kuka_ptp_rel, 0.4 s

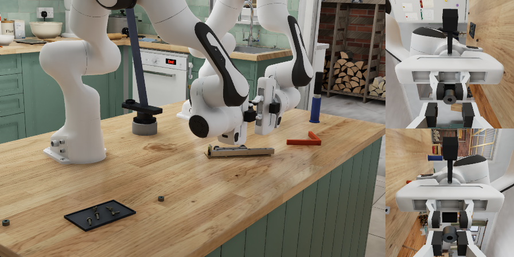R joints -23 32 43 135 98 65 -75, 480 -13 934, 0 100 0, -1 0 100, 16. L joints 3 25 15 136 104 79 -72, 479 26 934, 0 -100 0, 0 0 -100, 28. Camera 1260 -1361 1295, -58 77 -27, 79 61 3

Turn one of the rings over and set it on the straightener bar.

R: GRIP(12.3)
L: PTP_REL {A1 0.75, A2 0.54, A3 0.64, A4 -0.75, A5 1.07, A6 -0.82, A7 -0.06}
